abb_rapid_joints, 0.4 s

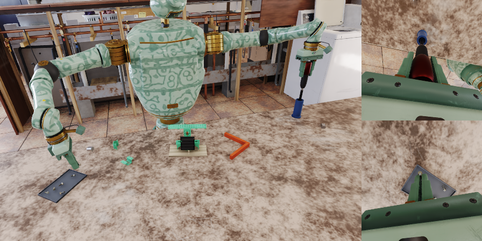R joints 92 69 -97 84 -105 84 -113, 503 -437 831, 1 19 -98, 98 18 5, 3. L joints 113 106 -86 92 137 -134 -145, 293 648 997, 0 1 -100, 1 -100 -1, 35. Torso joints 260. Base. Camera 1264 -163 1392, -86 16 -49, 21 98 -5
T_ROB_R: MoveAbsJ [92.2,69.2,-97.3,84.2,-104.8,83.8,-112.9], vmax, fine, tool0;
T_ROB_R: g_MoveTo 2.9;
T_ROB_L: MoveAbsJ [112.5,105.6,-85.6,91.6,136.8,-133.7,-144.6], vmax, fine, tool0;
T_ROB_L: g_MoveTo 35.4;
Set_torso [260.4];
Set_base [0.0,0.0,0.0];

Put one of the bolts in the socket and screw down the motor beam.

T_ROB_R: MoveAbsJ [86.4,70.8,-88.5,91.2,-84.4,77.7,-108.0], vmax, fine, tool0;
T_ROB_R: g_MoveTo 4.3;
T_ROB_L: MoveAbsJ [108.2,100.7,-76.5,89.4,144.8,-143.2,-137.6], vmax, fine, tool0;
T_ROB_L: g_MoveTo 1.1;
